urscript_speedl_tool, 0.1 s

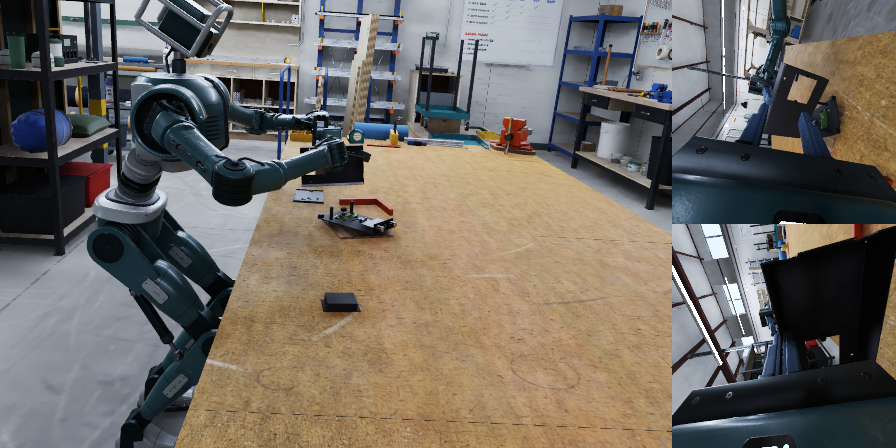R 7 297 1676, -2 10 100, 10 99 -9, 1. L -29 305 1812, 1 12 -99, -1 99 12, 43. Base. Camera 511, 2 30 95, 100 -6 0

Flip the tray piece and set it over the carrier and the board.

speedl(in_tool([-0.014, -0.023, 0.080, 0.23, 0.04, 0.24]), a=5) # right
rq_move(254) # right
speedl(in_tool([0.010, -0.009, 0.119, 0.25, 0.01, 0.01]), a=5) # left
rq_move(155) # left
set_base([0.000, 0.000, 0.00])
